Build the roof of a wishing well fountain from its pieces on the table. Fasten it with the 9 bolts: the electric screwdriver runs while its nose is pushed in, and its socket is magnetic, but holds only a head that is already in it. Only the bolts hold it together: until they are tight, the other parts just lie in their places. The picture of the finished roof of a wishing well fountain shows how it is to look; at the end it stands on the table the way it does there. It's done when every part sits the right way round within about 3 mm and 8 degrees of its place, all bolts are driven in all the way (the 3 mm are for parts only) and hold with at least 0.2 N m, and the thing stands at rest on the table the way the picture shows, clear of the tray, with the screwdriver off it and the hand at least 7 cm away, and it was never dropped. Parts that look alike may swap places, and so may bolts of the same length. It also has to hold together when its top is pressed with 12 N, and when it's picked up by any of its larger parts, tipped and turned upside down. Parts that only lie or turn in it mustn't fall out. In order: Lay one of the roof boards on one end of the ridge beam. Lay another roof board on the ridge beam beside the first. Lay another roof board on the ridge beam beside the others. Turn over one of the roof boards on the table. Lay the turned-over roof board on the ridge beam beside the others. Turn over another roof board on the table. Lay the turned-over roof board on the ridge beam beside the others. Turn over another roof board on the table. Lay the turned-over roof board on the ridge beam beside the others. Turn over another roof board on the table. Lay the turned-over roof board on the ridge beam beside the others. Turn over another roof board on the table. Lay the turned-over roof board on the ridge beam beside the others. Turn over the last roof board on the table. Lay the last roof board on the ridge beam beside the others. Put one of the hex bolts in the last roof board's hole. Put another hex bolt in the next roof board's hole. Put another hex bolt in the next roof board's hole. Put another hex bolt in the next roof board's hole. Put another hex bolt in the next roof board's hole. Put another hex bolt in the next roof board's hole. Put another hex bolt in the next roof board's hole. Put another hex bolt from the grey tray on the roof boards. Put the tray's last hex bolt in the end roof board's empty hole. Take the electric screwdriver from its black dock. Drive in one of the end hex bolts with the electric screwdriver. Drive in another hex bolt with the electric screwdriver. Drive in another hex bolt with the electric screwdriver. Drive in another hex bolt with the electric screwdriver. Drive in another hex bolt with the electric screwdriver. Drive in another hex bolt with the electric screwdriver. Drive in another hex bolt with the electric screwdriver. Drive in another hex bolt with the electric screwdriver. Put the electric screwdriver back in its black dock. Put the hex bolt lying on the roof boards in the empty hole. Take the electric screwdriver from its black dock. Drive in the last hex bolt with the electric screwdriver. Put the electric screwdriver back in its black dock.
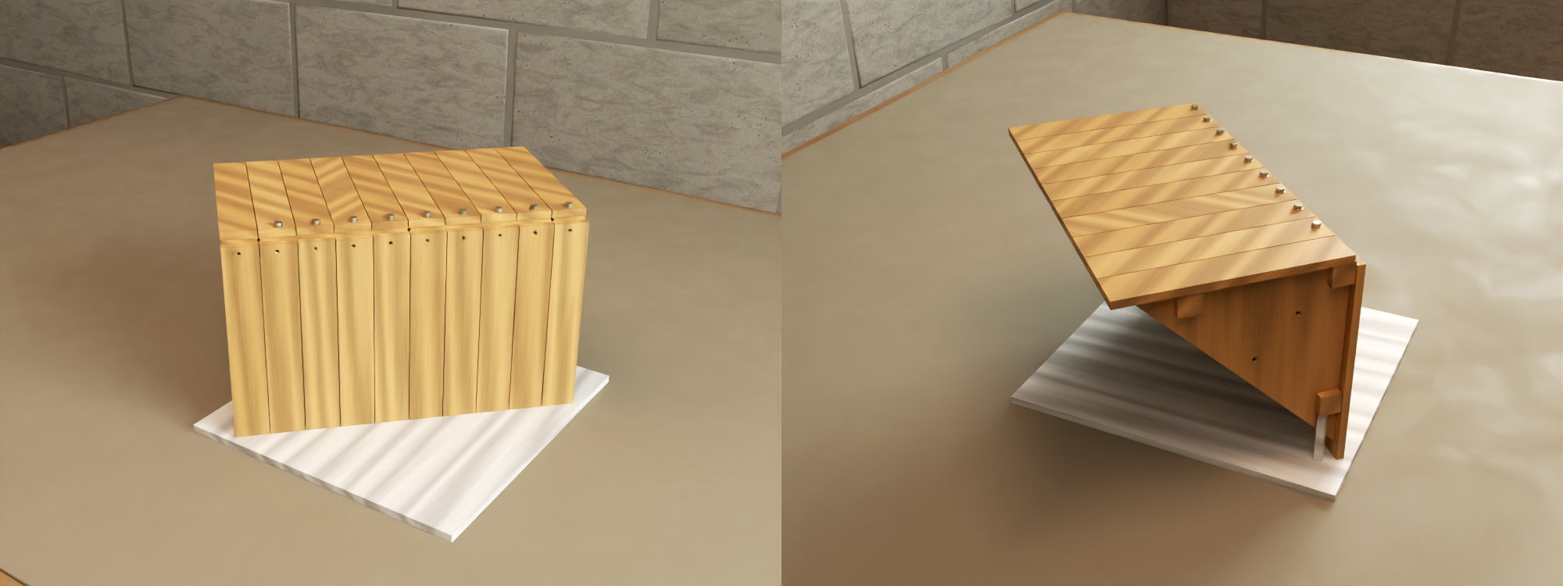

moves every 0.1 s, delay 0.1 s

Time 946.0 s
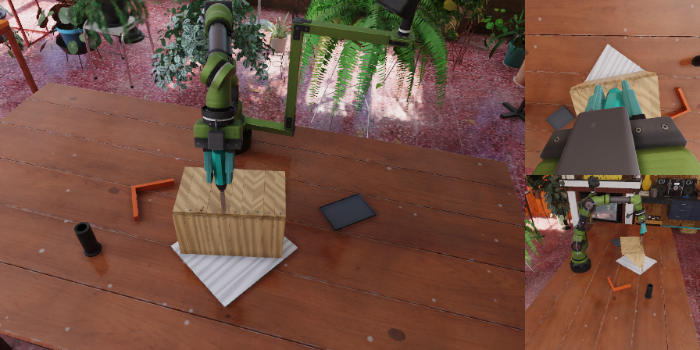C544 R482645396500594466400501504032e476594493

R500505499
hold
hold
R500505500
hold
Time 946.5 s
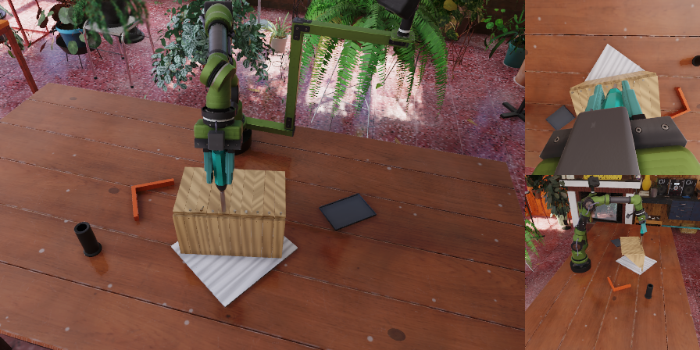C544 R482646396500594467400501504032e477594493

hold
hold
hold
hold
hold
